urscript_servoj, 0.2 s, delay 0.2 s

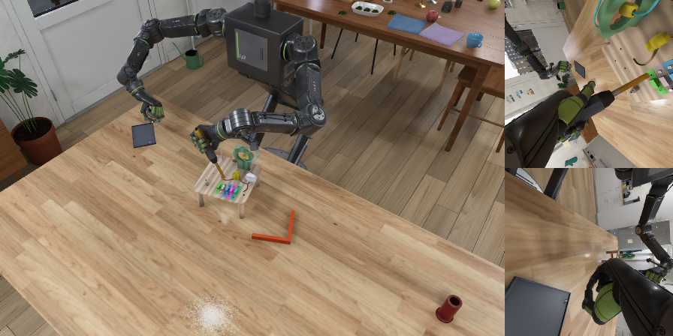R joints 65 65 -78 92 -52 59 53, 477 -246 837, 49 31 -81, -53 85 0, 0, tips 18 40 106, 19 53 108, 7 44 69, -10 41 61, -22 40 55. L joints 68 37 -44 75 96 -75 -126, 633 163 999, 78 -33 -53, 55 76 33, 0, tips 65 -96 79, 21 -30 73, 5 -28 61, -11 -27 55, -27 -34 64. Torso joints 364. Base. Camera 1253 895 1890, -55 -43 -71, -60 80 -2
servoj([1.1334, 1.1380, -1.3580, 1.6032, -0.9078, 1.0291, 0.9304]) # right
rq_move(255) # right
set_thumb([0.018, 0.040, 0.106]) # right
set_index([0.019, 0.053, 0.108]) # right
set_middle([0.007, 0.044, 0.069]) # right
set_ring([-0.010, 0.041, 0.061]) # right
set_little([-0.022, 0.040, 0.055]) # right
servoj([1.1904, 0.6404, -0.7729, 1.3049, 1.6811, -1.3064, -2.2066]) # left
rq_move(255) # left
set_thumb([0.065, -0.096, 0.079]) # left
set_index([0.021, -0.030, 0.073]) # left
set_middle([0.005, -0.028, 0.061]) # left
set_ring([-0.011, -0.027, 0.055]) # left
set_little([-0.027, -0.034, 0.064]) # left
set_torso([0.364])
set_base([0.000, 0.000, 0.0000])

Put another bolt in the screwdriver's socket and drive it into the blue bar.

servoj([1.0679, 1.1452, -1.2942, 1.6085, -0.7353, 1.0467, 0.5751]) # right
set_thumb([0.018, 0.041, 0.106]) # right
set_index([0.019, 0.051, 0.107]) # right
set_middle([0.007, 0.044, 0.068]) # right
set_ring([-0.010, 0.041, 0.060]) # right
set_little([-0.021, 0.040, 0.055]) # right
servoj([1.1658, 0.6354, -0.7749, 1.4488, 1.7321, -1.2625, -2.1620]) # left
set_thumb([0.064, -0.096, 0.080]) # left
set_index([0.021, -0.030, 0.068]) # left
set_middle([0.005, -0.030, 0.060]) # left
set_ring([-0.012, -0.028, 0.052]) # left
set_little([-0.027, -0.035, 0.062]) # left
set_base([0.000, 0.000, -0.0001])
